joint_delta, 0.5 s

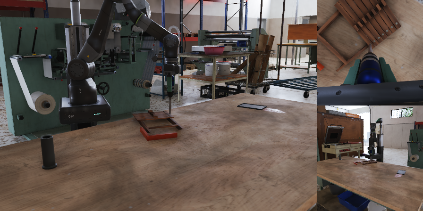R joints -65 36 88 0 56 11, 325 409 169, 0 -1 -100, -81 59 -1, 36. Torso joints 439. Base. Camera 1676 -72 420, -93 29 -23, 30 95 -1

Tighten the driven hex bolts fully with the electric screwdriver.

R498517510500473502490 B500500500
